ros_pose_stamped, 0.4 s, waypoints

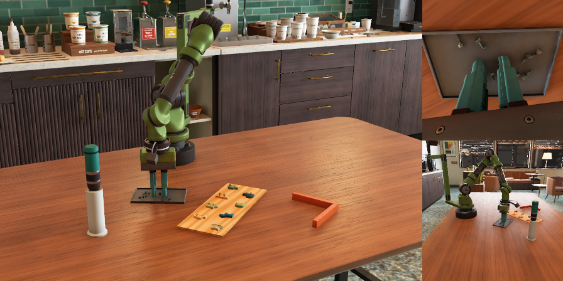R 94 -313 18, -1 3 -100, -91 -42 0, 18. Camera 664 -1599 605, -29 91 -30, 95 31 0
pose: {position: {x: 0.0938, y: -0.3125, z: 0.0180}, orientation: {x: -0.843, y: 0.538, z: 0.014, w: 0.009}}
gripper: {position: 0.0175}

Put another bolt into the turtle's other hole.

pose: {position: {x: 0.0957, y: -0.3125, z: 0.0157}, orientation: {x: -0.852, y: 0.523, z: 0.014, w: 0.009}}
gripper: {position: 0.0125}
